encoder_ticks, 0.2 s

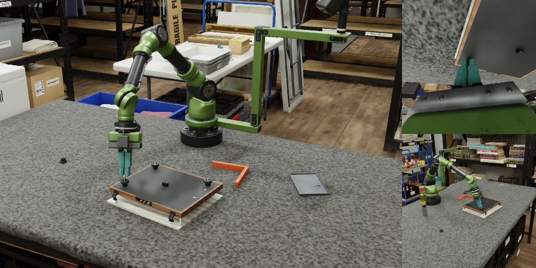R joints 27 40 35 90 -35 48 -23, 532 3 87, 28 12 -95, -41 91 -1, 6. Camera 1615 794 731, -84 -41 -36, -44 90 1
2354,2508,2445,3069,1654,2589,1781,6

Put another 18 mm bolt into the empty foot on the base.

2353,2511,2444,3071,1654,2583,1783,0
